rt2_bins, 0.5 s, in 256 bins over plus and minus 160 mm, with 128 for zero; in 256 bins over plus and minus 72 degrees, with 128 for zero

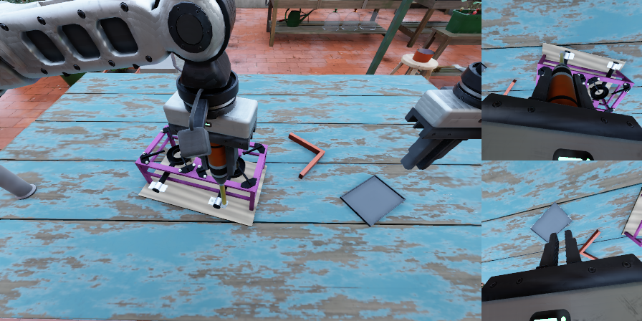R 332 -302 222, 0 -1 -100, 1 100 -1, 13. L 328 37 219, 0 0 -100, 28 96 0, 34. Base. Head 0 50. Camera 117 0 478, 64 0 -77, 0 -100 0

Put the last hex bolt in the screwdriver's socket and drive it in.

0 128 128 128 128 128 128 226 128 128 123 128 128 128 199 128 128 128 128 128
